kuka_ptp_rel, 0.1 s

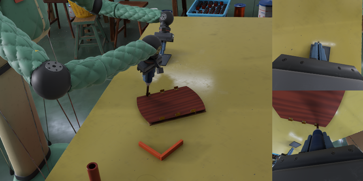R joints 68 30 -90 100 -94 68 -81, 682 40 922, -19 32 -93, -56 -81 -16, 36. L joints 10 52 -18 94 85 -83 95, 651 458 838, -6 -54 -84, -99 12 -1, 2. Torso joints 840. Camera 1040 -1172 1655, -28 80 -54, 96 28 -9

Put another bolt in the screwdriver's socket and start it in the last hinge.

R: PTP_REL {A1 0.09, A2 0.08, A3 0.04, A4 0.07, A5 0.09, A6 0.08, A7 -0.01}
R: GRIP(0.0)
L: PTP_REL {A1 0.43, A2 -2.48, A3 0.78, A4 -1.79, A5 4.10, A6 -0.84, A7 2.13}
L: GRIP(0.0)
